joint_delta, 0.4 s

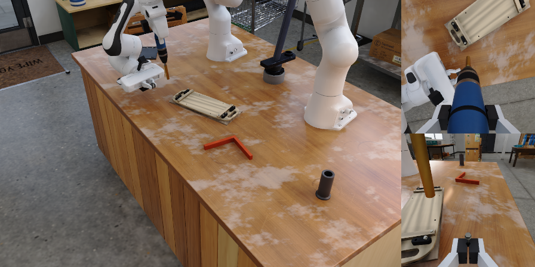R joints 11 42 -8 112 84 90 25, 576 -132 95, -17 98 -14, 99 17 -1, 2. L joints 38 26 6 84 0 78 32, 539 -98 311, -13 6 -99, 21 98 3, 36. Camera 1173 1180 917, -43 -67 -60, -84 55 -2

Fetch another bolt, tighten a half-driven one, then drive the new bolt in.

R500500502501503498498498 L518539477433486460613464
